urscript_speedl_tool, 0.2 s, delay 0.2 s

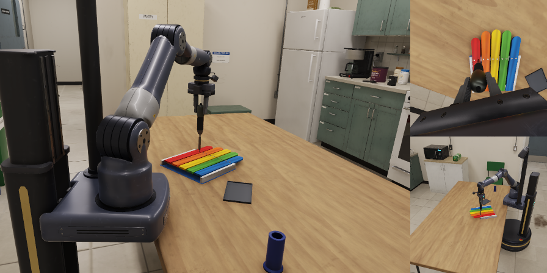R -8 301 1331, 0 100 -1, 89 -1 -46, 34. Base. Camera 522, 1 30 95, 100 -4 0

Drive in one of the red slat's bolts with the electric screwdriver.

speedl(in_tool([0.000, -0.001, 0.014, 0.00, 0.00, 0.00]), a=5)
rq_move(255)
set_base([0.000, 0.000, 0.00])
